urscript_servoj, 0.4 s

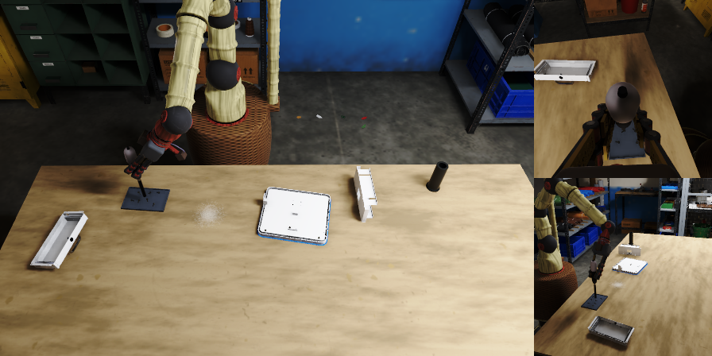R joints 10 -10 44 92 -45 61 112, 479 -250 933, -9 -62 -78, -99 12 2, 29. Torso joints 52. Base. Camera 1373 171 1893, -66 0 -75, 0 100 0
servoj([0.1666, -0.1752, 0.7746, 1.6123, -0.7880, 1.0670, 1.9599])
rq_move(199)
set_torso([0.052])
set_base([0.000, 0.000, 0.0000])

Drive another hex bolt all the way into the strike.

servoj([0.1674, -0.1754, 0.7762, 1.6141, -0.7854, 1.0659, 1.9619])
rq_move(255)
